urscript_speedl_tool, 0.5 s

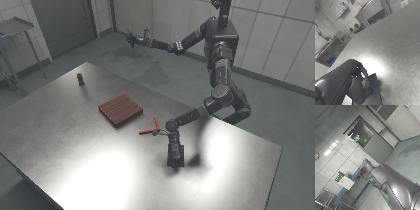R -261 742 1571, -98 3 -19, -19 1 98, 0, tips 66 95 80, 22 48 73, 5 45 72, -12 43 72, -29 46 73. L 90 1052 651, 1 100 -9, -14 9 99, 0, tips 18 -35 106, 19 -58 108, 7 -43 74, -10 -40 66, -21 -39 60. Base. Camera 1059, 0 68 73, 100 -1 0

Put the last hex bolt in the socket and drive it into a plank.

speedl(in_tool([0.000, 0.000, 0.000, 0.00, 0.00, 0.00]), a=5) # right
rq_move(255) # right
set_thumb([0.000, 0.000, 0.000]) # right
set_index([0.000, 0.000, 0.000]) # right
set_middle([0.000, 0.000, 0.000]) # right
set_ring([0.000, 0.000, 0.000]) # right
set_little([0.000, 0.000, 0.000]) # right
speedl(in_tool([0.000, 0.001, 0.011, 0.00, 0.00, 0.00]), a=5) # left
rq_move(254) # left
set_thumb([0.000, 0.000, 0.000]) # left
set_index([-0.002, 0.000, -0.001]) # left
set_middle([0.000, 0.000, 0.000]) # left
set_ring([0.000, 0.000, 0.000]) # left
set_little([0.000, 0.000, 0.000]) # left
set_base([0.000, 0.000, 0.000])
